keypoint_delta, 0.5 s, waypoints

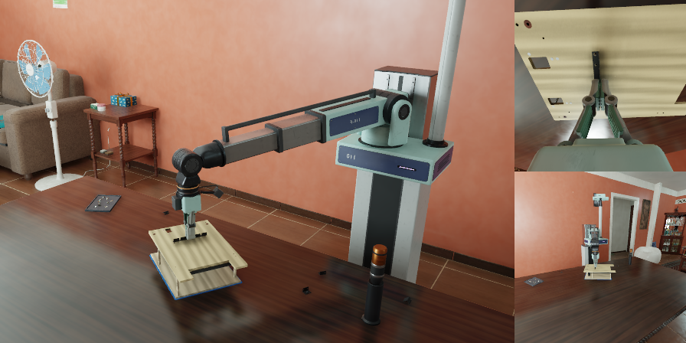R -185 687 1311, 2 100 -1, 45 -2 -89, 0. Base. Camera 792, 1 35 94, 100 -3 0

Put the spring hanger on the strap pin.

R499504500
